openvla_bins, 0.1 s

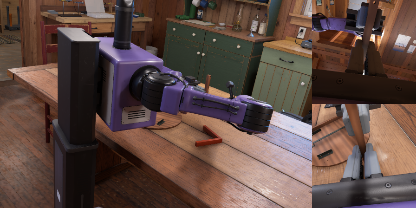R 227 3 1408, -60 -3 80, 79 -15 59, 10. L 218 -49 1406, 62 36 -70, 78 -16 61, 10. Base. Camera 639, 12 -92 -38

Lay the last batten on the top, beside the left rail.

129 128 126 128 128 128 68 128 128 128 128 128 128 0 128 128 128
